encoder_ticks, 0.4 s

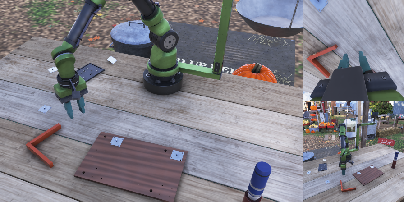R joints 39 27 11 109 -20 53 83, 348 -201 825, 0 0 -100, -85 52 0, 34. Camera 966 331 1502, -72 -29 -64, -36 93 -1
2488,2351,2168,3283,1816,2651,2992,34

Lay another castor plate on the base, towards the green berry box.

2626,2429,2186,3158,1771,2709,2661,34
